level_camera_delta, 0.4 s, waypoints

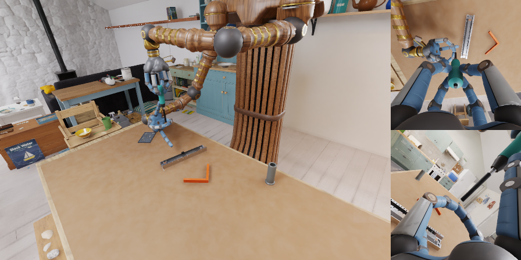R -211 523 1013, 62 -19 -76, -77 1 -64, 0, tips 0 -7 163, 139 0 163, 0 8 163, -140 0 162. L -214 310 1014, 2 100 -1, 99 -2 -14, 29, tips 0 24 177, 25 -2 178, 0 -25 178, -24 -1 178. Base. Camera 737, -4 49 87, 100 7 0

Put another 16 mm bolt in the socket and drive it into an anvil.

R501492499500500500500t500501500i503500497m500500499r501500501 L500499500500500500485t501476485i454496465m498540472r546498463 B500500500
